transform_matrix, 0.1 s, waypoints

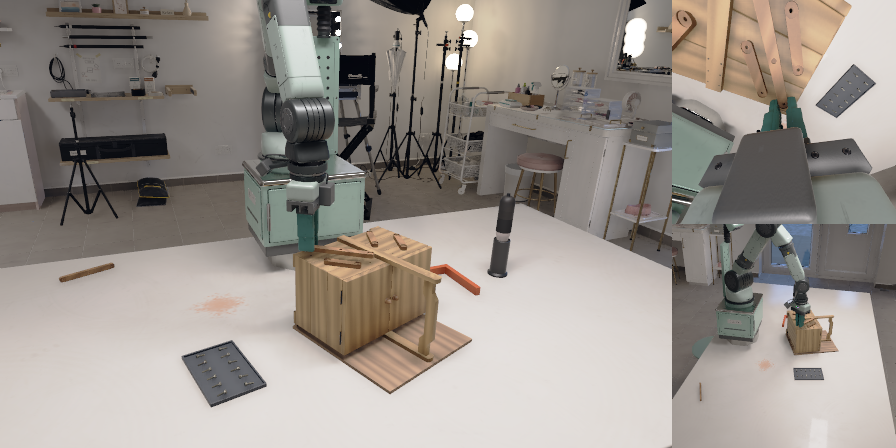R 344 -102 187, 0 0 -100, 81 -58 0, 12. Camera 1160 -374 549, -87 35 -35, 37 93 2
matrix: 0.583 0.813 0.004 0.344 0.813 -0.583 0.005 -0.102 0.007 0.001 -1.000 0.187; gripper: 0.012

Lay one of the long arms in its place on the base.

matrix: 0.583 0.813 0.004 0.344 0.813 -0.583 0.005 -0.102 0.006 0.001 -1.000 0.181; gripper: 0.006
